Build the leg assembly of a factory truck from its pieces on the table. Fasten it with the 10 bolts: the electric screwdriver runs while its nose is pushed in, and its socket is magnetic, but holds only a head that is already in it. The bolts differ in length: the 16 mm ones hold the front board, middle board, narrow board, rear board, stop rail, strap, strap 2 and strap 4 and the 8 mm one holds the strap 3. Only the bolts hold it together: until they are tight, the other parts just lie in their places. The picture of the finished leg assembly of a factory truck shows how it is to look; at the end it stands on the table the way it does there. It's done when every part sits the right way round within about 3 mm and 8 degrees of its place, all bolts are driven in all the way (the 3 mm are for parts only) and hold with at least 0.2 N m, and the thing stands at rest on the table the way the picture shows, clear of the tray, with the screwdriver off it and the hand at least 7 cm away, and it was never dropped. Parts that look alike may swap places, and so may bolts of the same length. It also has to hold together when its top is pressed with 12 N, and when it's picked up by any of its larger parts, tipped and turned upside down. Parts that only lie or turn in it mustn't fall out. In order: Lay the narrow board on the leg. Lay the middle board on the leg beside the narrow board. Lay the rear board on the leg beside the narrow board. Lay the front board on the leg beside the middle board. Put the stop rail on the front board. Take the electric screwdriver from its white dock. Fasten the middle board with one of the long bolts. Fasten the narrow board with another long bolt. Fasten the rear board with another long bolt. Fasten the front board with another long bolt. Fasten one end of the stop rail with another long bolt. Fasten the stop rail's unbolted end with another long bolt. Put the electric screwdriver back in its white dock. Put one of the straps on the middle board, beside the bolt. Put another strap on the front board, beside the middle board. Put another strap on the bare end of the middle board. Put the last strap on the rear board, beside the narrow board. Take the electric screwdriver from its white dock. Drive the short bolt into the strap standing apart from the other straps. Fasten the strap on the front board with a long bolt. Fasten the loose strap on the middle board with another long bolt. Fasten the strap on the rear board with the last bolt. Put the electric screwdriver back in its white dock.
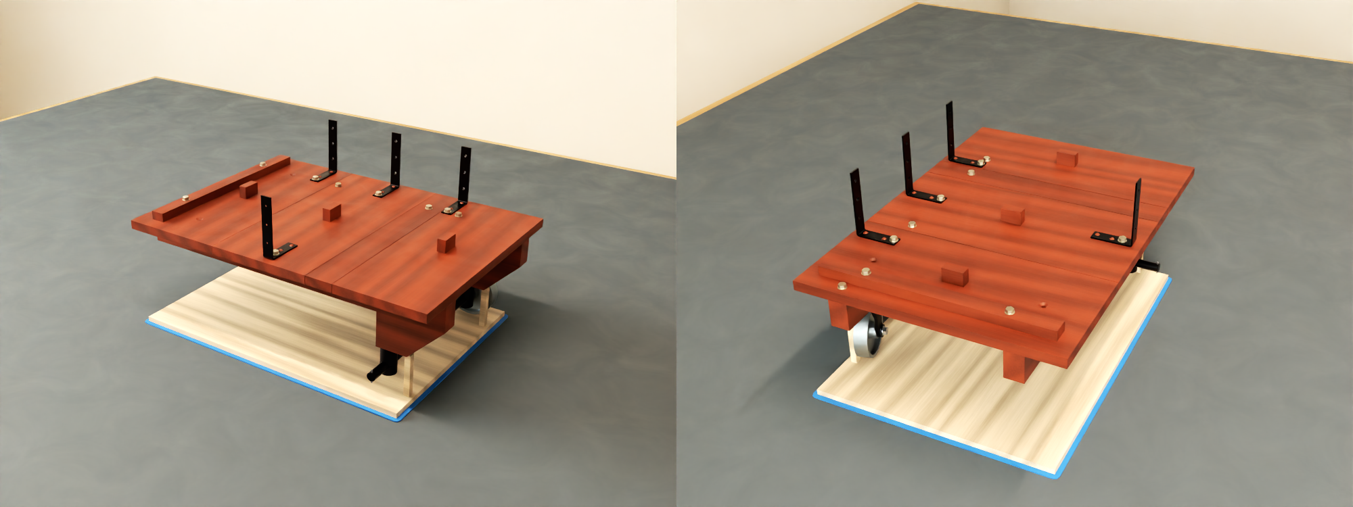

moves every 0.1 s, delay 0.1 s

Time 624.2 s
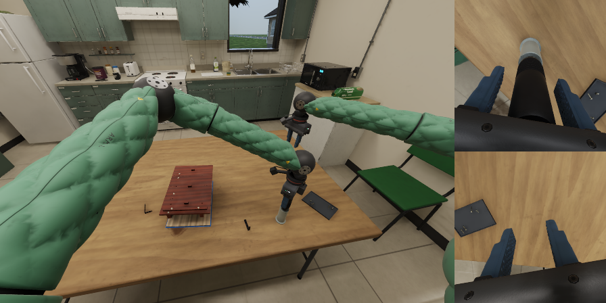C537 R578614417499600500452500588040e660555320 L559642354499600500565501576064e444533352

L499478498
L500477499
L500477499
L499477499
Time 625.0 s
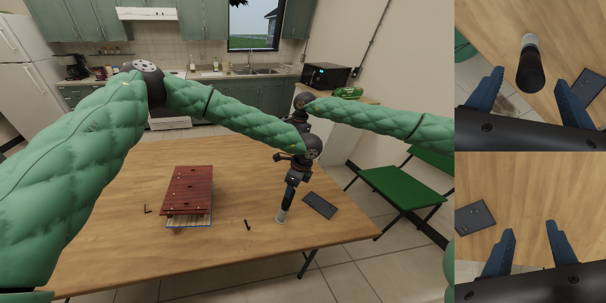C537 R578614417499600500452500588040e660555320 L559624353500600500565500576064e441523351

R498498498 L499478499
R495500493500503500500 L499477499
R490502487500507500500 L498476499
R483506478500513500500 L491474499
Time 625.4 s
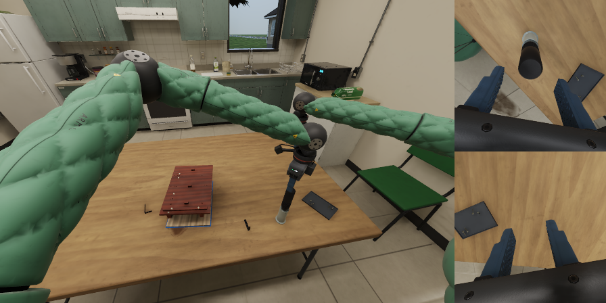C537 R577615414499600500456500590040e660556319 L559615353499600500565500576064e439518349

R477509470500518500504 L481471499
R472511463500522500500e499504501 L465474498
R469512459500524500500 L453480497
R467513457500525500500 L445487498
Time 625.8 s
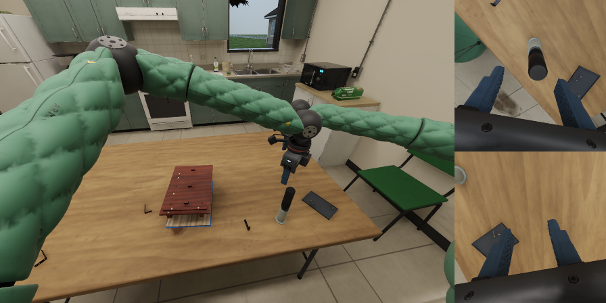C537 R566619401500600501485499599044e661557318 L547605353500600500565500576064e425512348

R467513458499525500500 L444491498
R468513460499526500500 L444496497
R469514459500526500500 L445497497e453498490
R469515459500525500500 L446499497
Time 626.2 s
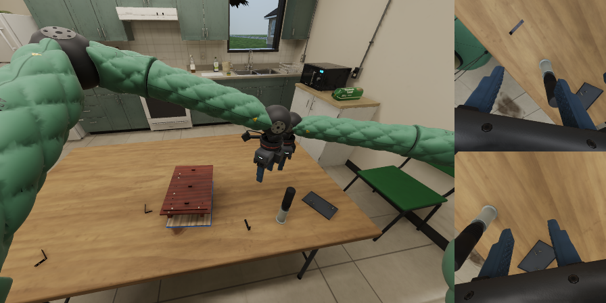C537 R553626384500600501522499598044e661560319 L524603353500600500565500576064e404509343

R469516459500525501500e491508510 L446498497
R469517459500525500500 L445500497
R469517458500526500500 L444501497
R469519458499526500500 L444503497
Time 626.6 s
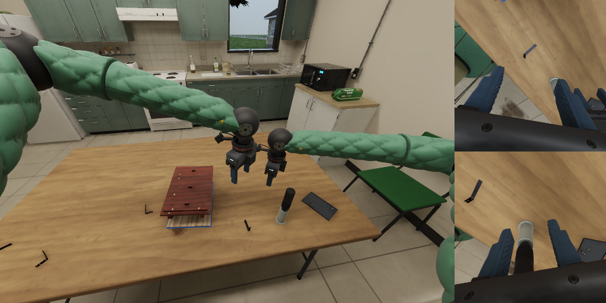C537 R541635367500600501555499583044e657565324 L502605353500600500565500576064e383509337

R470519459499526501500 L444502497
R471521460500525500500e483516517 L446502497
R472523461500525500500 L445503498
R473526464500525500500 L445504498e456509472
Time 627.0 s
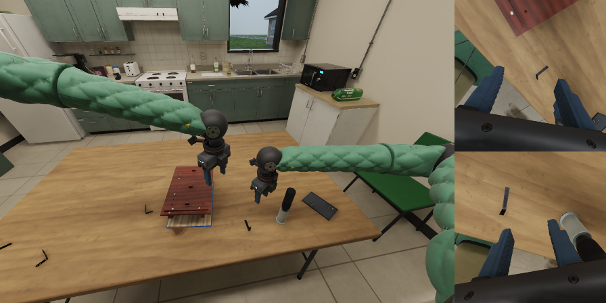C537 R529643351500600500581500558044e651571330 L480606352500600500566500576064e362511327

R475531467500526500500 L443504498
R481533476500523500500e482526512 L445504497
R488534485500519500500 L445504498
R494528492500511500500 L446505497e461512467
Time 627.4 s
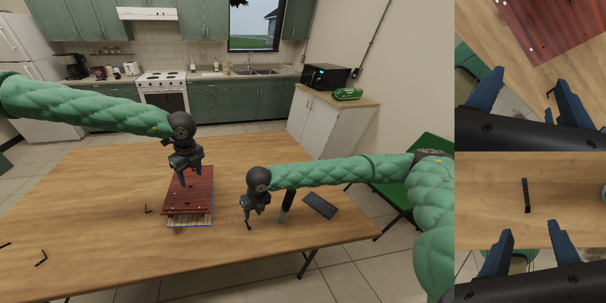C537 R521657341500600500596500528044e645582335 L457608352500600500566500576064e343514312

R498518497500505500500 L446506498
R500507499 L446506498
R500502498 L446507497e467515462
L445506498
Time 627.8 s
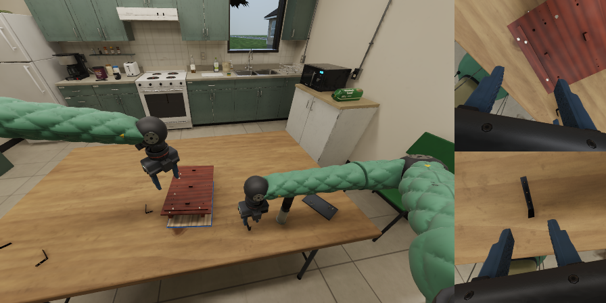C537 R521662341500600500597500524044e644585335 L434611352500600500566500576064e327520295

L445507498
L446509498e475516464
L447511498
L448513498
